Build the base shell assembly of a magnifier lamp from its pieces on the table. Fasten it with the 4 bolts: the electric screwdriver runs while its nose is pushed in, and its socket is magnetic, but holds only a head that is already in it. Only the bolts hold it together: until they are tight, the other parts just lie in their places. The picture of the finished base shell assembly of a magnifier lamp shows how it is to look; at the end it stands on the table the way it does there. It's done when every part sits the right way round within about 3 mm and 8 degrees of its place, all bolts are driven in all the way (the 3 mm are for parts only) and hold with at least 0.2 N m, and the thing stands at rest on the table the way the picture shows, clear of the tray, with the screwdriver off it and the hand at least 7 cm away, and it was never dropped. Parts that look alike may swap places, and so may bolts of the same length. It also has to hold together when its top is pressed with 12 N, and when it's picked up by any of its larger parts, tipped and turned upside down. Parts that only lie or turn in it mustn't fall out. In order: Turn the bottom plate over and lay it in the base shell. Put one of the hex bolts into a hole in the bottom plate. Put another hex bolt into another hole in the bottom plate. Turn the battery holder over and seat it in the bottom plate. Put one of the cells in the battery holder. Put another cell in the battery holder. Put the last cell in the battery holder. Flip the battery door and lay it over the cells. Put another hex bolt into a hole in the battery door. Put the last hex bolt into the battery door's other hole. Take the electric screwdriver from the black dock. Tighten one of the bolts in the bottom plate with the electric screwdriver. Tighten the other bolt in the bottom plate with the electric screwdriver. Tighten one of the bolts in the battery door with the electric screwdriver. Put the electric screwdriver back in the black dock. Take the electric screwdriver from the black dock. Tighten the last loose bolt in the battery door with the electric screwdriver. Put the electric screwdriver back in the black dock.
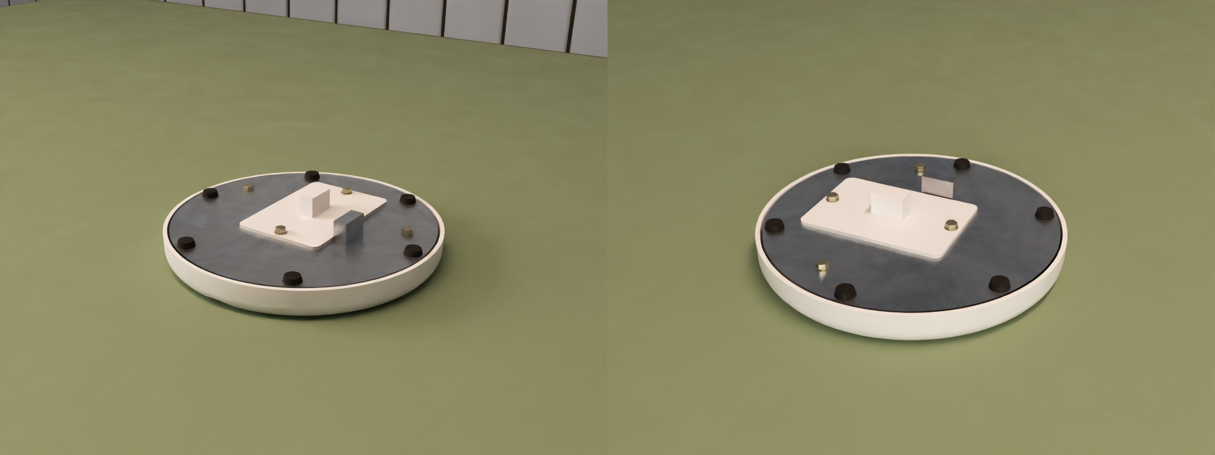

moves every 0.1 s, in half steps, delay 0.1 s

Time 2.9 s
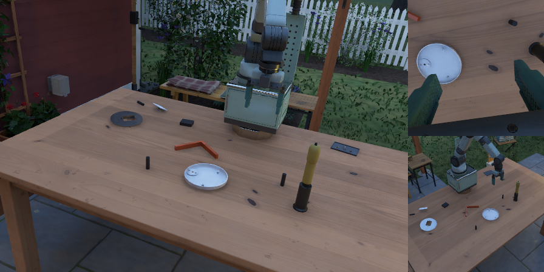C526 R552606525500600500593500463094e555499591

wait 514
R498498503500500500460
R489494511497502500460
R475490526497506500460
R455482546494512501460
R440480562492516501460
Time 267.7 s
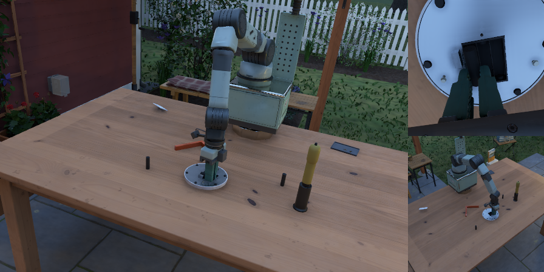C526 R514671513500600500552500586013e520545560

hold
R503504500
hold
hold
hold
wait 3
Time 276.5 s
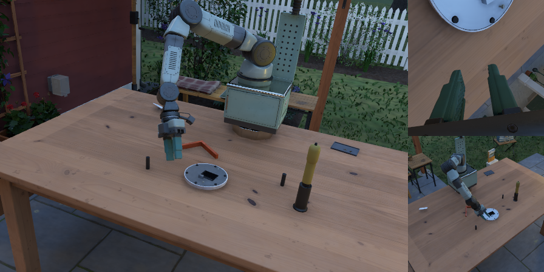C526 R481654515519578441562444446032e480547602

R463492519490552444500
R466494522491548443500
R464496523492546441500
R464498528491544440500
R467498530492540438500
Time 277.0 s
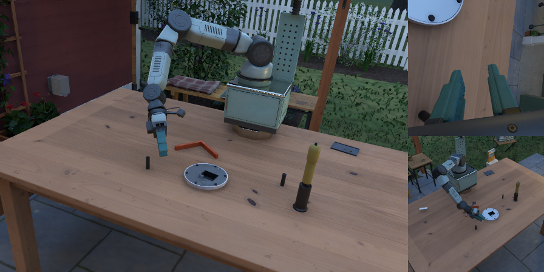C526 R471652520525561425499423436032e471560621

R468500536493538437500
R470500535494534435500e493530535
R472502536496532434500
R470500535496530434500
R470502535495526431500
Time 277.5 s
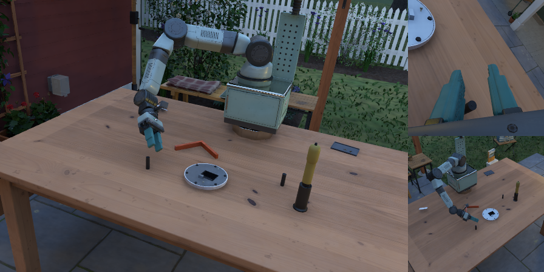C526 R462652530529539413432444453032e468571634

R468504538495524428500
R470508535497520429500
R472514534497516432500
R479522527497510445500
R488528516499506469500
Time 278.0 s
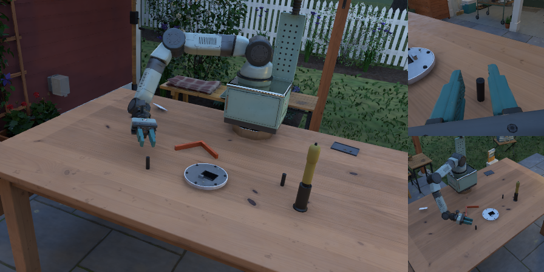C526 R455655539531518407406494468032e468582636

R495522506500502487500
hold
hold
R500500500
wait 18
R501504498
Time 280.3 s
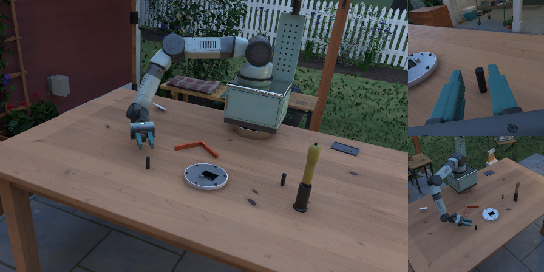C526 R454658540531516406405500468032e468586636

R503512490
R504522478
R507530465
R507532458
R512522459
